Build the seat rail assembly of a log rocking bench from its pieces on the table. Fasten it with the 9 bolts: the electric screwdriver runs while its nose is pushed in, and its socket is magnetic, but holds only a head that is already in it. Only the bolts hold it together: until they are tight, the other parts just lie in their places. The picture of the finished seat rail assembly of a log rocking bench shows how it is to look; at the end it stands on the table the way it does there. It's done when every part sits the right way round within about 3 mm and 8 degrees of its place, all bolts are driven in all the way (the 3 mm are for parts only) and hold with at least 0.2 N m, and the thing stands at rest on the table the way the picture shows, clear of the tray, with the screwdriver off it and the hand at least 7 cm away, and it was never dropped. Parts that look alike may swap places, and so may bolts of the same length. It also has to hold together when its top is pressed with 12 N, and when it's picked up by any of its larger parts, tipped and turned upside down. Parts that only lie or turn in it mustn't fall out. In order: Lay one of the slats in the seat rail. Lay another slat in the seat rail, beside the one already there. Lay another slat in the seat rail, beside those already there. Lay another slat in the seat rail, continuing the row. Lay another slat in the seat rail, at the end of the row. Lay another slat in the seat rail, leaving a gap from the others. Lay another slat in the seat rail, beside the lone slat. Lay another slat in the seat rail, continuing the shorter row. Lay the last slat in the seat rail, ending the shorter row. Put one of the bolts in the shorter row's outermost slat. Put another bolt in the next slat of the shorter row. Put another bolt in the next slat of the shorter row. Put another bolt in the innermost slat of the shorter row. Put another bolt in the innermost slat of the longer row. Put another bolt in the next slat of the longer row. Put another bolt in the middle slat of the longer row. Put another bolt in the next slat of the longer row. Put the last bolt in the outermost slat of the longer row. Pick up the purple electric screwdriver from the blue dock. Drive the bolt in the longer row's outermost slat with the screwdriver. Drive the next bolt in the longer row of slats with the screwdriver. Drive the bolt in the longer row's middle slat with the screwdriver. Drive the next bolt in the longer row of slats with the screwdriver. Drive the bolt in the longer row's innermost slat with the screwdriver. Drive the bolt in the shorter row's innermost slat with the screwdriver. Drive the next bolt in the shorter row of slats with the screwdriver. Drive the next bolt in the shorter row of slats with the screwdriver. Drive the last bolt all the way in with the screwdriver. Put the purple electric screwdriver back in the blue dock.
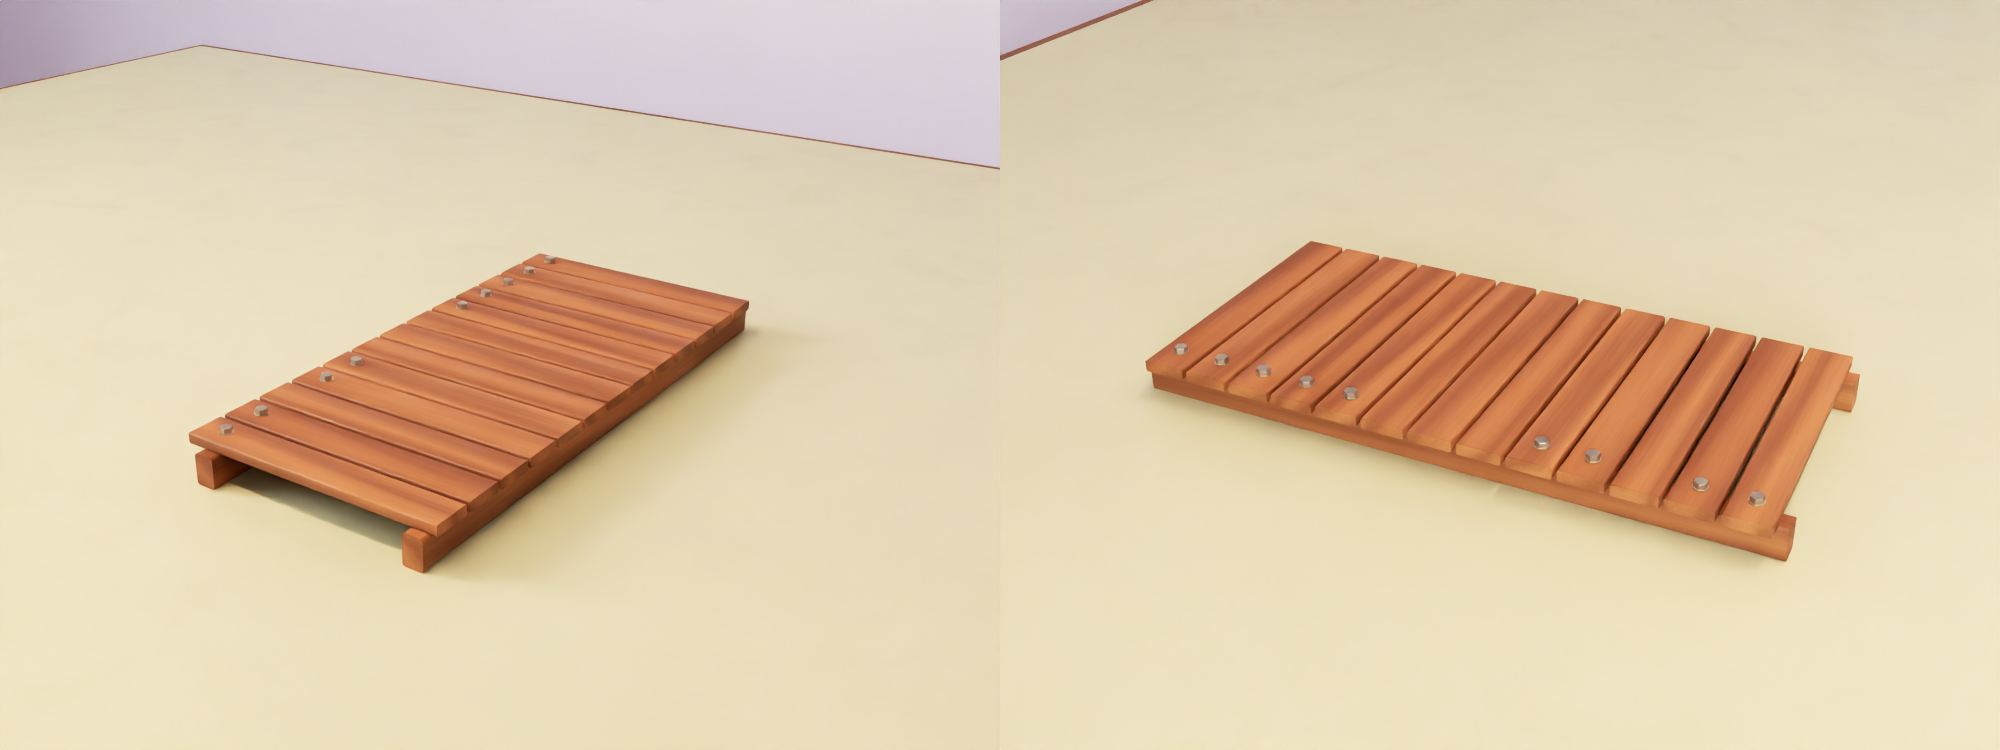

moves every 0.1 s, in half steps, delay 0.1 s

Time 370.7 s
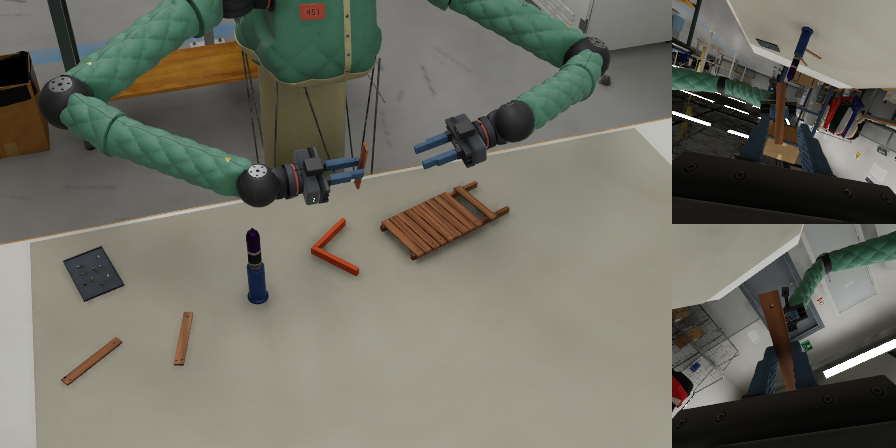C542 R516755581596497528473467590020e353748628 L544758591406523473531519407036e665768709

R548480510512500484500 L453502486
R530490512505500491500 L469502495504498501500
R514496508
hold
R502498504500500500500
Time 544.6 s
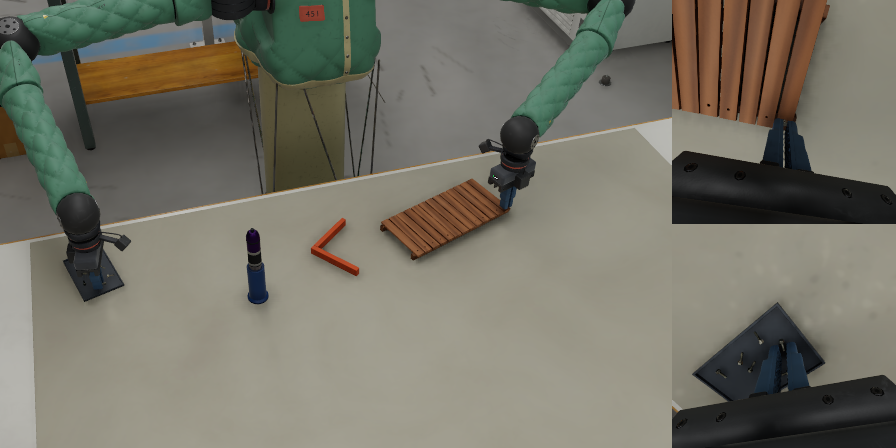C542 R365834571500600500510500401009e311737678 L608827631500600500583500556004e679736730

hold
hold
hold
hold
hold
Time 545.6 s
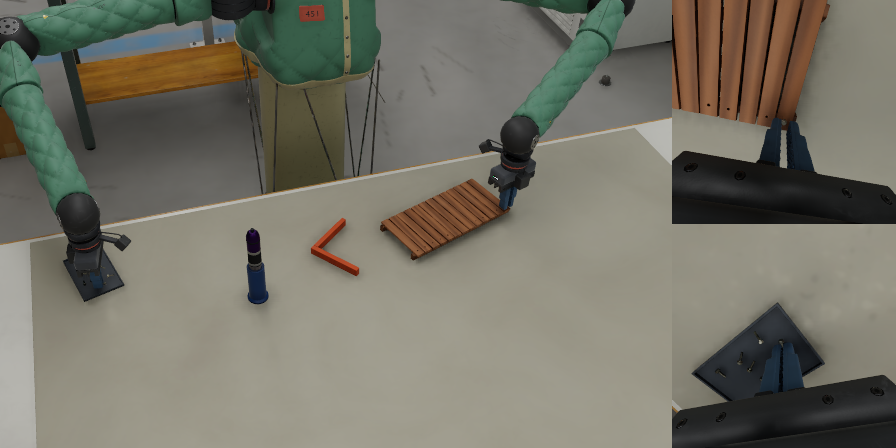C542 R365834571500600500511500401002e311737678 L608827631500600501583500556009e679736730

hold
hold
hold
hold
hold
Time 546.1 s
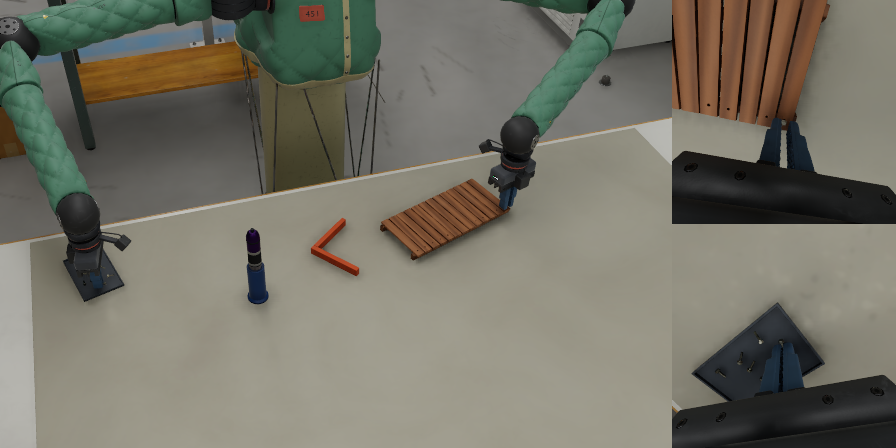C542 R365834571500600500511500401002e311737678 L608827631500600501583500556009e679736730

hold
hold
hold
hold
hold
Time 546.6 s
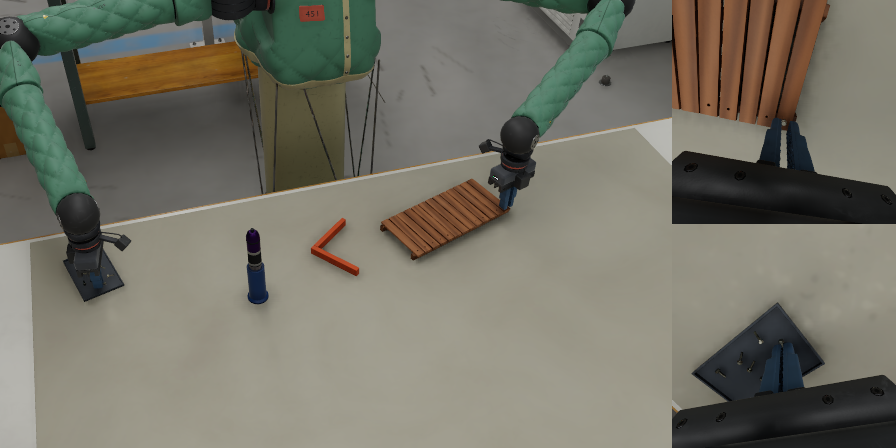C542 R365834571500600500511500401002e311737678 L608827631500600501583500556009e679736730

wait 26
R500494503 L500496503
R503474503 L499476501499504501500
R504446501500500497500 L499448501497512506505
R514422505500498494500 L487422499495524511500e505476510
R529412510503496491500e499488501 L470410494492536517500
R553420517504496490500 L443418485489542520500
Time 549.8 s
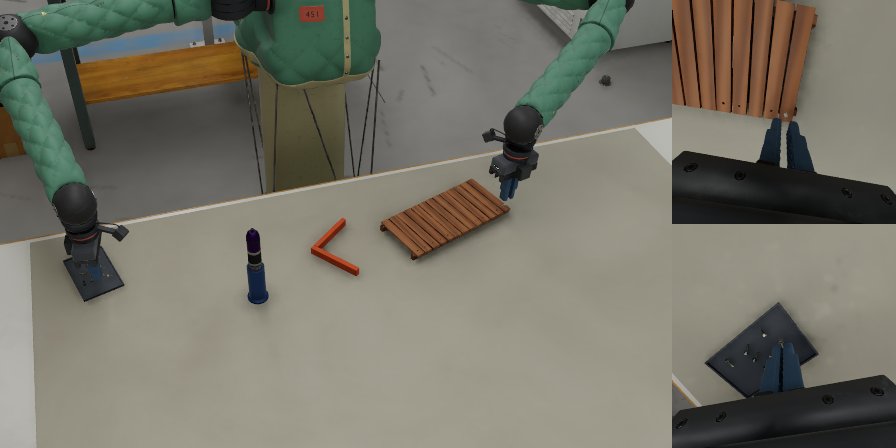C542 R366825571502600500511500401002e310736680 L607818631496600499588504548010e680733733

R580436520504496490500 L417436477488544522500
R597458522504496490500 L399460474487546520500
R604468523504496490500 L394470472485544519500
R606476528502496489500 L393478477482542519500
R609480530502496489500e520500461 L392478478479542519500e478514441
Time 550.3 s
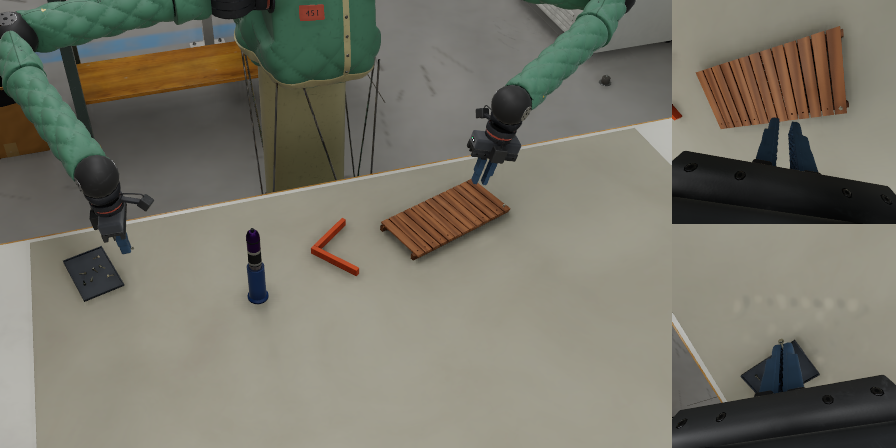C542 R387810576511599504515502401002e311734678 L585803625476597494597524508014e677731725

R606478530502496489500 L393480480478542518500
R606476528501496490500 L389478478477542519500
R604480526501496490500 L387480477475540518500e470524436
R601482526502496489500 L390476474472538518500
R606482528502496489500e532500448 L387472474471538517500e462524432
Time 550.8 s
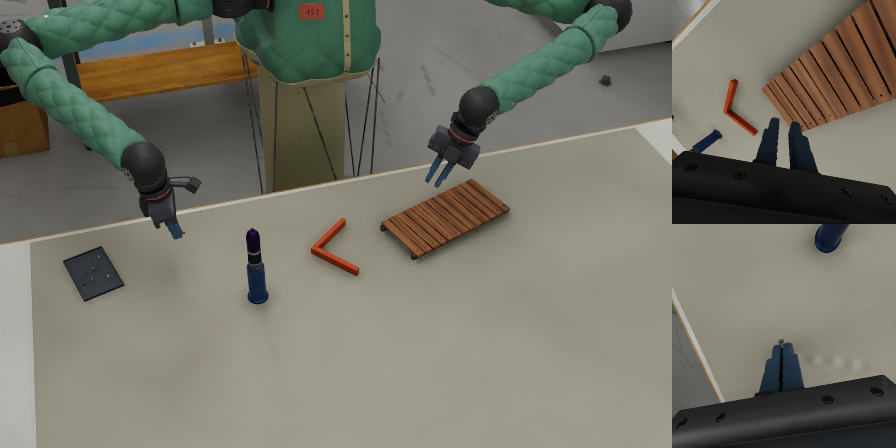C542 R415805583519598506519502402002e316734669 L555798618457590488586536465014e671735710

R603482528502496489500 L392474475471538517500
R604480526502496489500 L393472474468536517500e458532433
R608484528502496489500e543506439 L390476474467536515500
R604484526501496490500 L394476475465534514500
R604478526500496489500 L393470474464532515500
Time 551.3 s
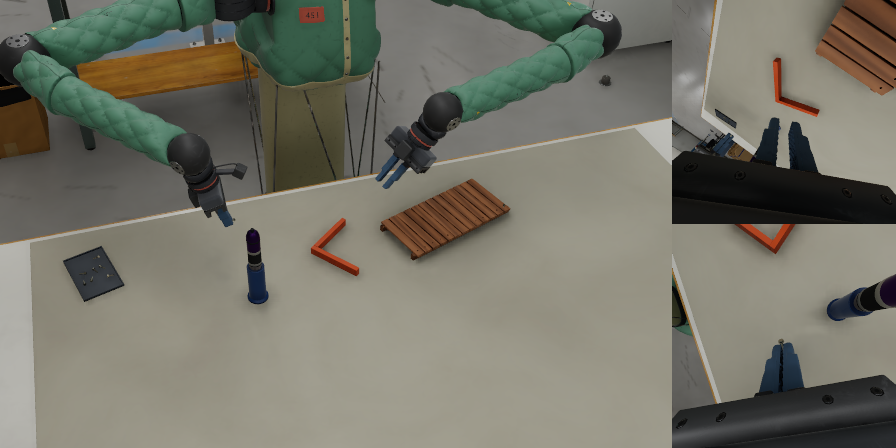C542 R443802589529595509523502403002e324736656 L525792610440578483562532428014e661741693

R603486528502496489500 L392480478464530515500
R603480525502496489500e552504442 L393482477462528514500e441546440
R596482527501498490500 L400492478464526513500
R586484525500498492500 L414504480466522510500
R567488522501498493500 L439514486478512506500
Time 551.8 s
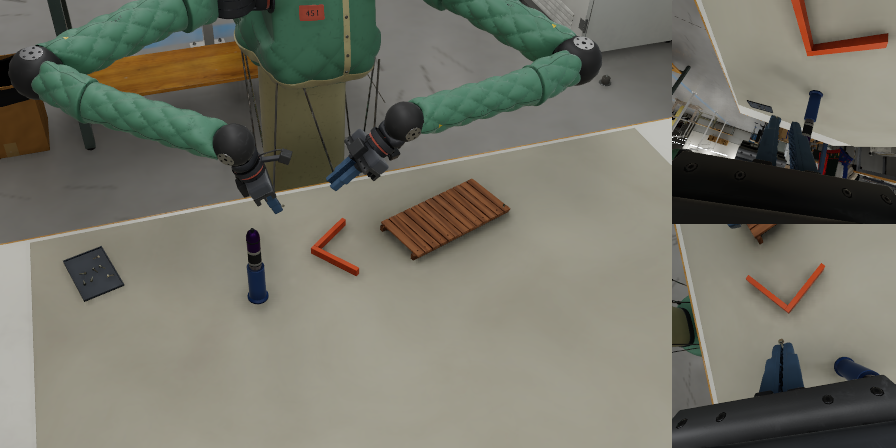C542 R471797596538592511526501404002e336735642 L496787603425563479535510407014e646751678

R549488515500498494500 L462520491490506505500e468528476
R527492509e521502481 L480514498496502502500
hold
R502496504 L500498503
hold
